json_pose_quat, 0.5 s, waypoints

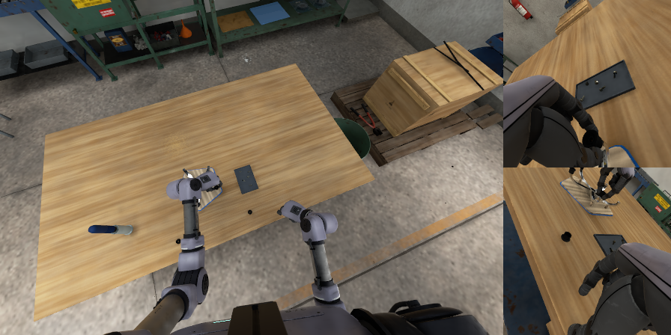R 272 -178 61, 0 0 -100, 64 77 0, 21, tips 15 21 125, 23 71 126, 5 44 74, -11 40 66, -27 38 60. L 448 142 75, 4 -4 -100, -49 87 -5, 5, tips 15 -32 124, 21 -59 126, 5 -45 65, -12 -42 58, -28 -39 53. Base. Camera 215 -7 890, 36 -4 -93, -12 -99 0
{"right": {"position": [0.272, -0.178, 0.061], "rotation": [0.001, 0.342, 0.940, 0.001], "gripper": 0.021, "thumb": [0.015, 0.021, 0.125], "index": [0.023, 0.071, 0.126], "middle": [0.005, 0.044, 0.074], "ring": [-0.011, 0.040, 0.066], "little": [-0.027, 0.038, 0.060]}, "left": {"position": [0.448, 0.142, 0.075], "rotation": [0.013, -0.256, 0.966, -0.023], "gripper": 0.005, "thumb": [0.015, -0.032, 0.124], "index": [0.021, -0.059, 0.126], "middle": [0.005, -0.045, 0.065], "ring": [-0.012, -0.042, 0.058], "little": [-0.028, -0.039, 0.053]}, "base": [0.000, 0.000, 0.000]}

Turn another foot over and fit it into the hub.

{"right": {"gripper": 0.022}, "left": {"position": [0.448, 0.141, 0.068], "rotation": [0.016, -0.255, 0.966, -0.029], "gripper": 0.000, "thumb": [0.016, -0.038, 0.122], "index": [0.021, -0.053, 0.124], "little": [-0.027, -0.039, 0.053]}}
